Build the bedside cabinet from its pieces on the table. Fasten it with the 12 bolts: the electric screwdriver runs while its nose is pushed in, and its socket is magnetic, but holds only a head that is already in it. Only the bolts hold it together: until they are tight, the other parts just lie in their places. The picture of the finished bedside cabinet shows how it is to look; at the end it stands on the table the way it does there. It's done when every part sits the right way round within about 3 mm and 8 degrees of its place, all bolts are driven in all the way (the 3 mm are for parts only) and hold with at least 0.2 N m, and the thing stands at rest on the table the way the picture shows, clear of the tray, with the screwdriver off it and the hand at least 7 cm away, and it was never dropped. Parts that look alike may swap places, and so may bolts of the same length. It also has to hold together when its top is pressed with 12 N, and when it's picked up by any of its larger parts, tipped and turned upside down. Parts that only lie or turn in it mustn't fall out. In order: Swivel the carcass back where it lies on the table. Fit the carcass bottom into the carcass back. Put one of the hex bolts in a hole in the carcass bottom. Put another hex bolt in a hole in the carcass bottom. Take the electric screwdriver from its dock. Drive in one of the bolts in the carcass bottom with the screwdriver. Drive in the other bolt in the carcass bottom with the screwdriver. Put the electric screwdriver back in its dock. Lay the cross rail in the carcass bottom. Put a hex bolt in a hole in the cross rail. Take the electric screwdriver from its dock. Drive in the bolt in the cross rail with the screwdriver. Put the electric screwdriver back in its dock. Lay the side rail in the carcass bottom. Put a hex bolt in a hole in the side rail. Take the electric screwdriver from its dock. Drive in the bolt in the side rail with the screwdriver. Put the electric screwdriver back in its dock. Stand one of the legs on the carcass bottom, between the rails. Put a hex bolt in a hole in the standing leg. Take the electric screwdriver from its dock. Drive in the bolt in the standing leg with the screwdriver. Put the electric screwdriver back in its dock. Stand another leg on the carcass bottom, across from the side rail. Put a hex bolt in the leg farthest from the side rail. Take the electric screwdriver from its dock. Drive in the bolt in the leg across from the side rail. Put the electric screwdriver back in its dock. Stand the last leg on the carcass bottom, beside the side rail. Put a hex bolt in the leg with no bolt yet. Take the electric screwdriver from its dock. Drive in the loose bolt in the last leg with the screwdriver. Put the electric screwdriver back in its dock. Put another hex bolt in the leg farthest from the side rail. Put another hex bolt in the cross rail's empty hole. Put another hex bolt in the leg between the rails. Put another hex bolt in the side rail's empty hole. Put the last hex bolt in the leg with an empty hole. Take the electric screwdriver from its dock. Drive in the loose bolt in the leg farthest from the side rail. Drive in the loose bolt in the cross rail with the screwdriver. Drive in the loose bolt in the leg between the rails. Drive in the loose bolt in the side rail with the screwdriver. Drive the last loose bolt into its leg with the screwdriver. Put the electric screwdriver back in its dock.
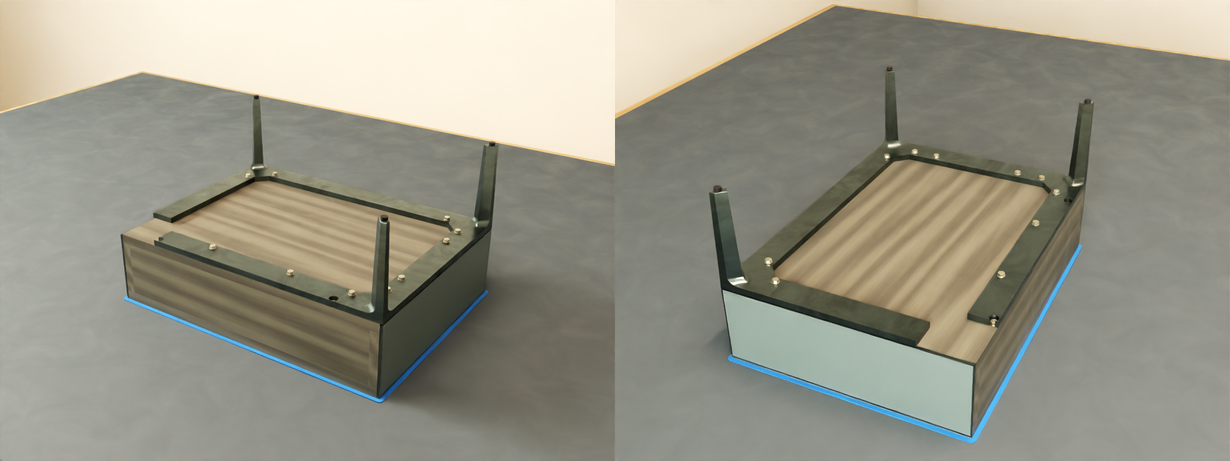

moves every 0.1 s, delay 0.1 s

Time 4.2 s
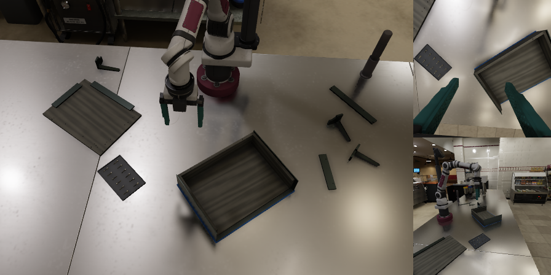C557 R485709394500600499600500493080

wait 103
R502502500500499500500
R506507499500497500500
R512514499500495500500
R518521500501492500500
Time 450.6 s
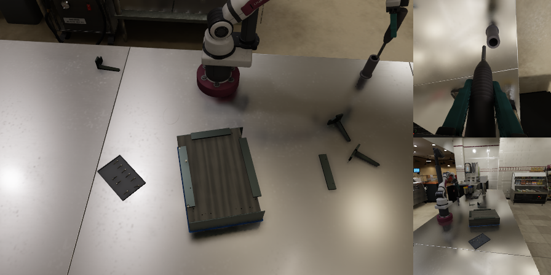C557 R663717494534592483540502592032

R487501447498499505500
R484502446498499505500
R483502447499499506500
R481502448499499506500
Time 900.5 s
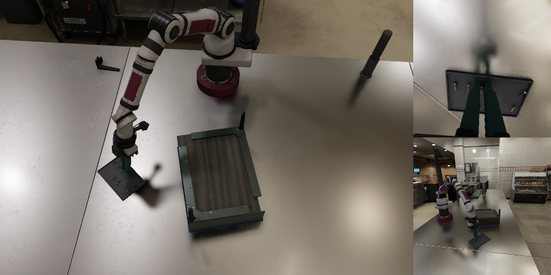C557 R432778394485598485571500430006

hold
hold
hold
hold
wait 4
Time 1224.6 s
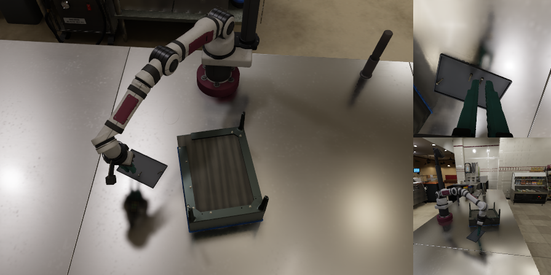C557 R438771389509598519403504524011

R500502500502515503500
R500501500501512502500
R500501500501508501500
R501501500501504501500
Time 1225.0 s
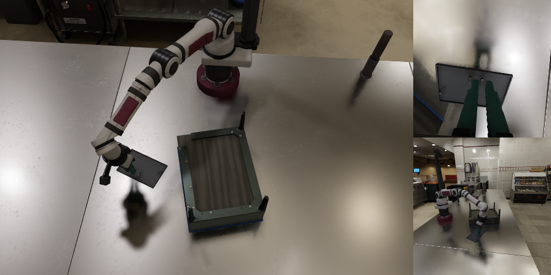C557 R438772389509598519409501541011

hold
R500500500500500500500
hold
hold
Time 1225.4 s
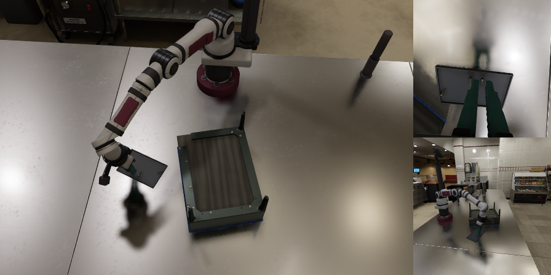C557 R438772389509598519409500542011

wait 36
R500503500500501500500
R500507501
R500511501500501500500
R500512501500501500500
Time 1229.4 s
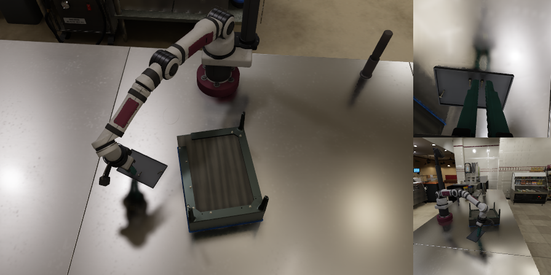C557 R438775390509598520410500543011

R500510500
R500507500499501500500
hold
hold
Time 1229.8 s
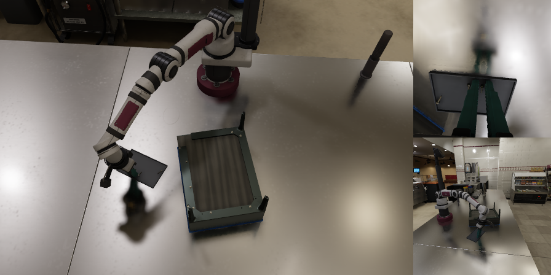C557 R438778390510598519410500544011

R500501500
R500501500500500500489
hold
hold
hold
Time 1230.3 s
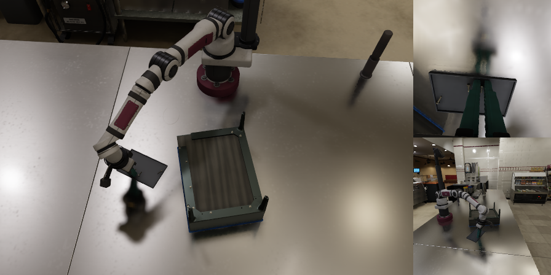C557 R438778390510598519410500544006

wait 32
R500500500
R500497500
R501492500
R504486500500499499500
R507481498499497497500
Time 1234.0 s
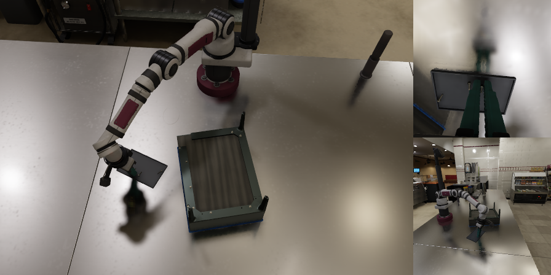C557 R439775390510598518410501544006

R513478496497494494500
R518477494495492491500
R522477491494490489500
R526478489493488488500
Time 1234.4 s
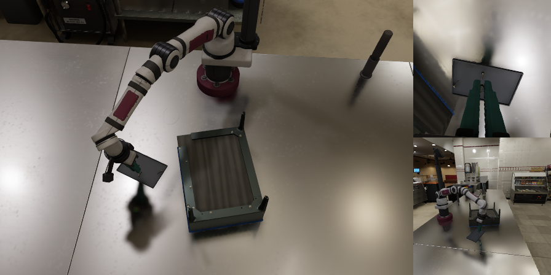C557 R446765387519597514407513533006

R528479489492487488500
R528479489491487487500
R528481488490488487500
R528482486489489488500
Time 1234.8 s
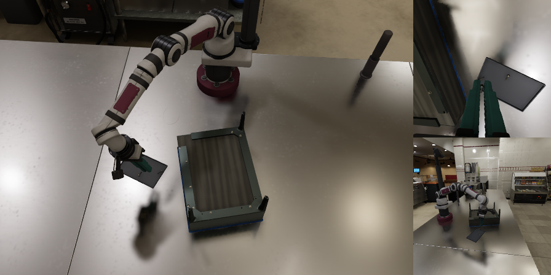C557 R457756382533594506406532513006

R528484487488489488500
R528485488488489489500
R527486488487489489500
R526487487486490489500
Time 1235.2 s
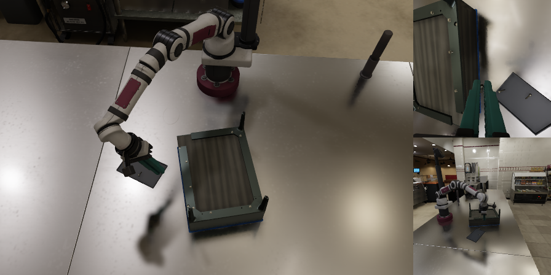C557 R469750377547588497412546491006

R526487487486490490500
R526486487485491491500
R525486486484492491500
R524487485483492492500
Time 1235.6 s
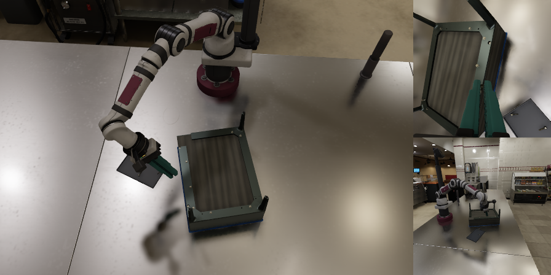C557 R480744372559580486421553469006

R523488485483493493500
R522490486483494493500
R520490485482494494500
R518490484481495495500
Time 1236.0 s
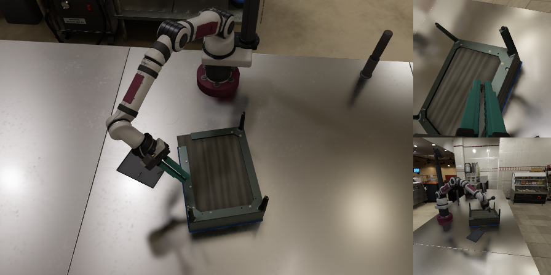C557 R488740366567570475429551451006

R517491484481496495500
R516492484481498496500
R514494483481499498500
R512496483481499499500
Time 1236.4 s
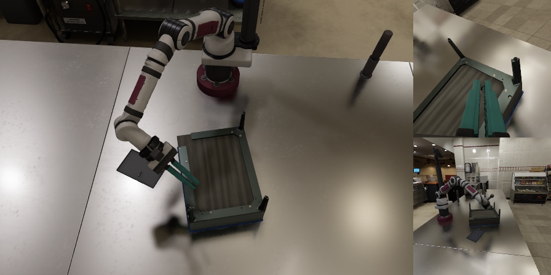C557 R495737359572557461434539435006

R509500484481500500500
R506505485480502501500
R504512485481503502500
R502517485482504503500
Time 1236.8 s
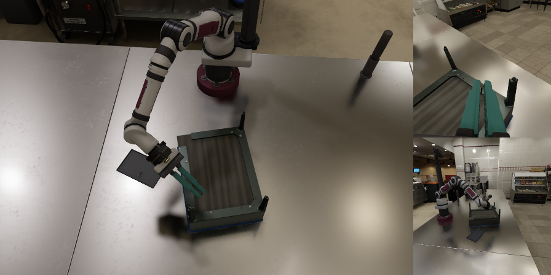C557 R499738352571543445434516427006

R501521488484504504500
R500523492487504504500
R500522495491503503500
R500519497494502502500
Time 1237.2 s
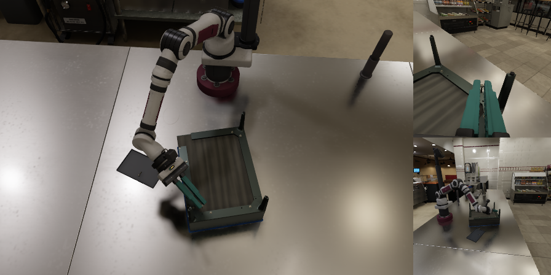C557 R499747348566535434430499429006

R500513499
R500507500
R500503500
hold
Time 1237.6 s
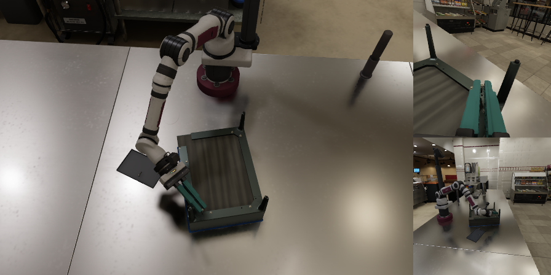C557 R499751347565534432429496430006

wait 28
R500501500
R500503500
R499504499
R499504499
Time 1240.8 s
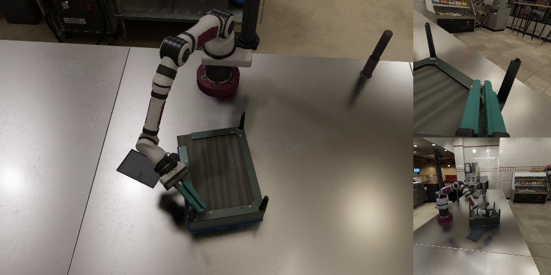C557 R499752347565534432429497430006

R499504499
R500504499
R500504499
R500503500
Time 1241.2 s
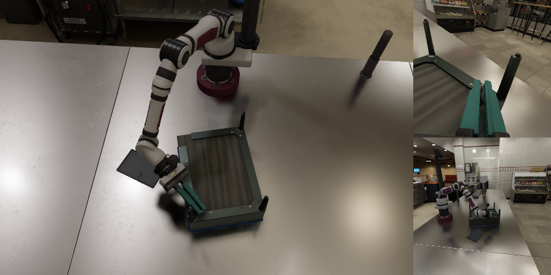C557 R499753347566534432429497430006

hold
hold
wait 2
R499501500
R499503500
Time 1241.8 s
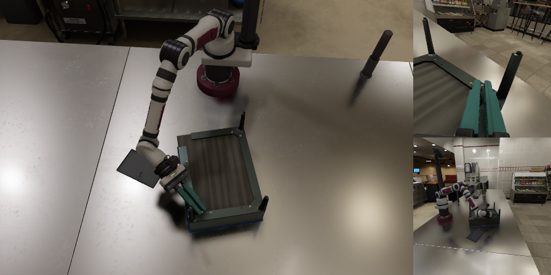C557 R499754347566534432429497430006

R499504500
R499504500
R499503500
R499502500
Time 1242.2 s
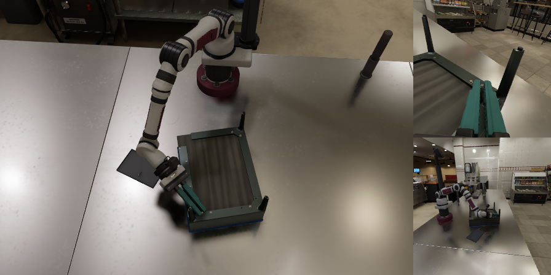C557 R499756347566534432429497429006

hold
R500500500
hold
hold
hold
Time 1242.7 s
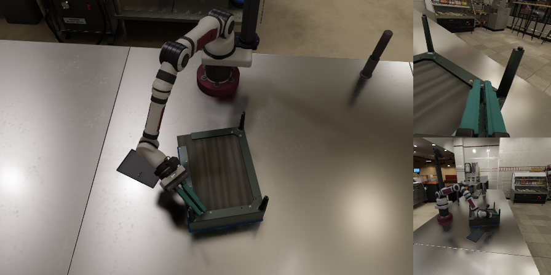C557 R499755347565534432429497430006

hold
hold
hold
R499500500500500500514
R499500500500500500507
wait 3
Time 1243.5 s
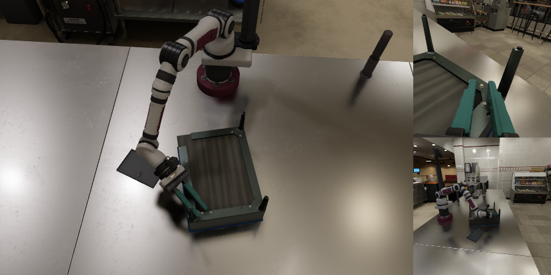C557 R498756347566534432429497430017

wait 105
R500499500
R501496500
R501490500
R501484500502500499500
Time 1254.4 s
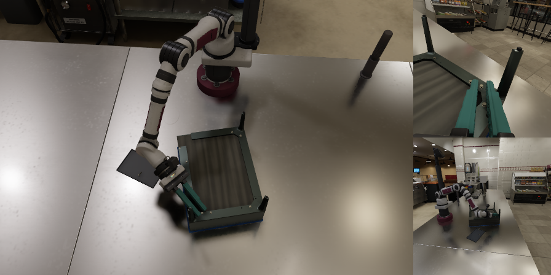C557 R499755347565534432429497430013

R501479503505499498500
R502474507508498497500
R502474510511496496500
R502477511514496496500
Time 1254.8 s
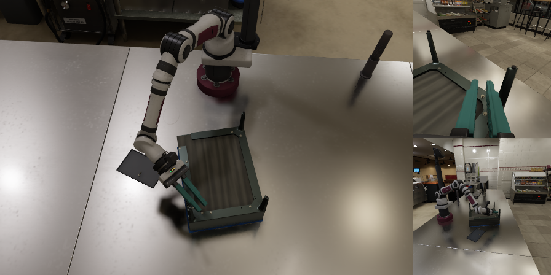C557 R499746348567537435430503429013

R500481512517496496500
R499485514518497496500
R497490514518498497500
R495496515519498499500
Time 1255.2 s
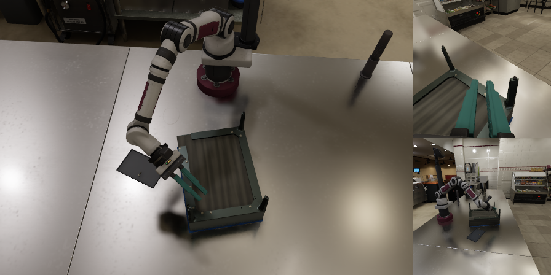C557 R499738354572547450434526429013

R492501515519499500500
R491504515519501501500
R489506515518502502500
R487507515518503503500
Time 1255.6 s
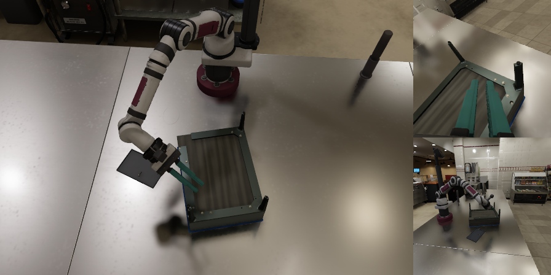C557 R496738360572559464434544439013

R485509514518503503500
R485510513518504504500
R484511512518505505500
R483511513517506506500
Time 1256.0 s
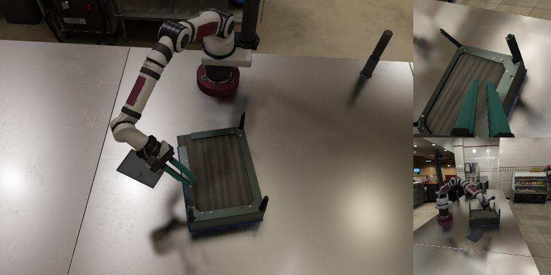C557 R490741366568569476429553454013

R481512513516507507500
R479512513516507508500
R478511513516508508500
R477510513515508508500
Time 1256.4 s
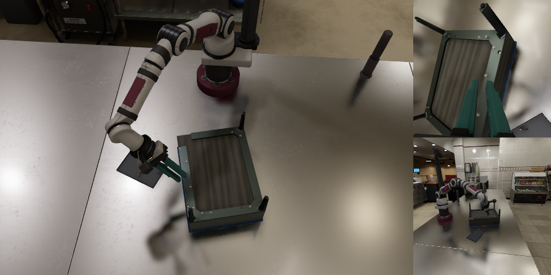C557 R482746371559579487421555474013

R476512512514509509500
R476515511513509510500
R476515511512510510500
R476515511512510511500
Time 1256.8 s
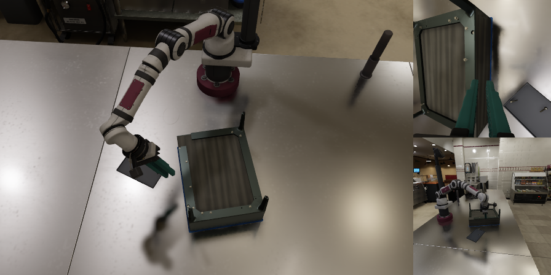C557 R471752377547588499412547499013

R476514510512511511500
R476515510511511511500
R475517511510511512500
R473518511509511512500
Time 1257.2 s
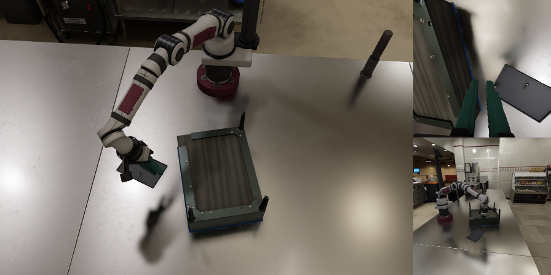C557 R461758381533594507407531520013

R472519510509512512500
R472520509508512512500
R475520508507511512500
R479518506505509511500
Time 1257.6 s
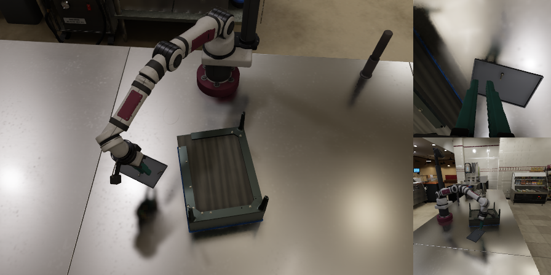C557 R451765385521597514408515537013

R485514504504507508500
R489509502503505505500
R494505501501503503500
R498502500500501502500
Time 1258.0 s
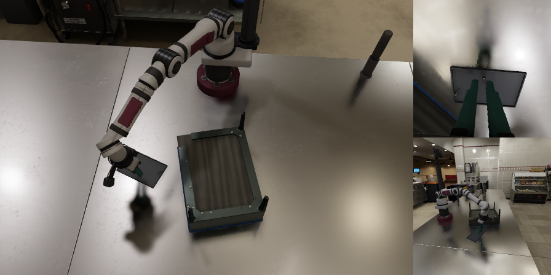C557 R444771387512598519412502547013

hold
hold
hold
hold
hold
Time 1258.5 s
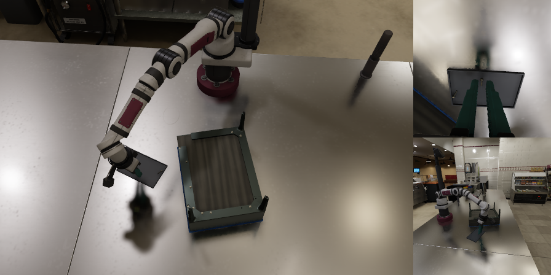C557 R443772387510598518412500548013

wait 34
R500502500
R500506500500498500500
R501510500500497500500
R501512500500497500500
R501511500500497500500
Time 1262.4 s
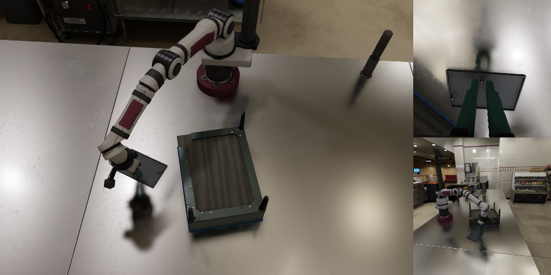C557 R443775387510598519411500546013

R500508500
R500504500
hold
hold
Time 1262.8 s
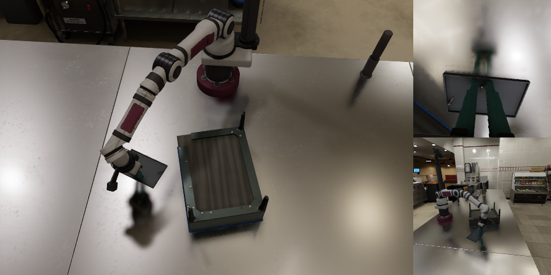C557 R443778387509598519410500544013

hold
R500500500500500500487
hold
hold
hold
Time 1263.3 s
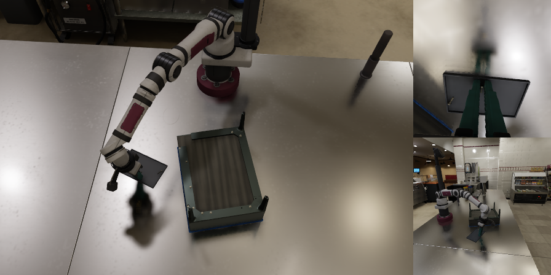C557 R443778387509598519410500544006

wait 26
R500499500
R500496500
R501492500
R505487500499499498500
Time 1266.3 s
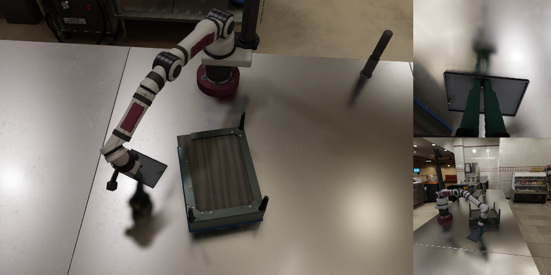C557 R443776387509598519410500544006

R510483498499496496500
R516479496498494494500
R523478494496491492500
R528479492495489489500
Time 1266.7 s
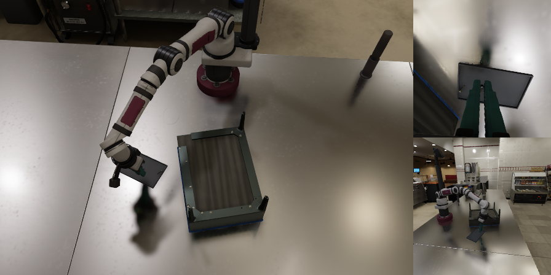C557 R450768385515598516407509536006

R531480490494488487500
R532480490493488487500
R532481491492487487500
R532481491491487487500
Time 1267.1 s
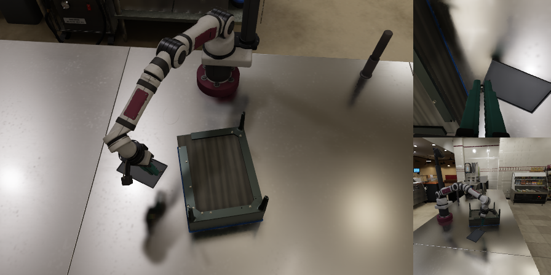C557 R463759381529595511405527517006

R531482492491488487500
R532482492490489487500
R533482490489489488500
R534484489489489488500
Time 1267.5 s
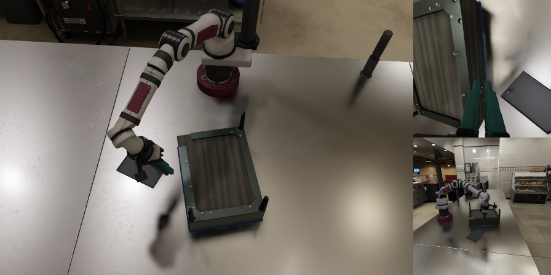C557 R476752378544590503410544496006

R534486489488489488500
R534487489487489488500
R533487489486490489500
R531486490486491489500
